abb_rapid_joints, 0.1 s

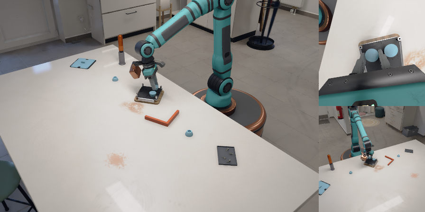R joints -17 3 112 11 75 43, 579 204 819, -22 13 -97, 49 87 0, 37. Base. Camera 948 1628 1691, -22 -79 -57, -96 27 0
MoveAbsJ [-17.2,2.9,112.4,11.0,74.8,43.0], vmax, fine, tool0;
g_MoveTo 36.7;
Set_base [0.0,0.0,0.0];

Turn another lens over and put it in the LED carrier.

MoveAbsJ [-17.2,3.1,112.8,11.0,74.2,42.9], vmax, fine, tool0;
g_MoveTo 31.3;
Set_base [0.0,-0.1,0.0];
